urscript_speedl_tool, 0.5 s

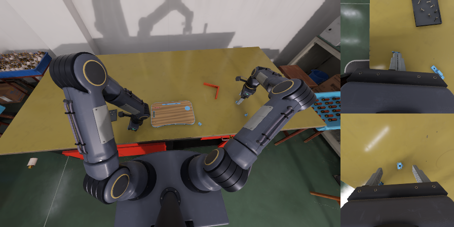R 508 659 520, 0 100 0, 47 0 88, 85. L -261 675 304, -54 84 0, 1 0 100, 0. Base. Camera 719, 0 86 51, 100 0 0

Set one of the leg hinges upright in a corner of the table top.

speedl(in_tool([0.001, 0.000, 0.000, 0.00, 0.00, 0.00]), a=5) # right
rq_move(58) # right
speedl(in_tool([0.014, -0.002, 0.015, 0.01, -1.21, 0.00]), a=5) # left
rq_move(255) # left
set_base([0.000, 0.000, 0.000])
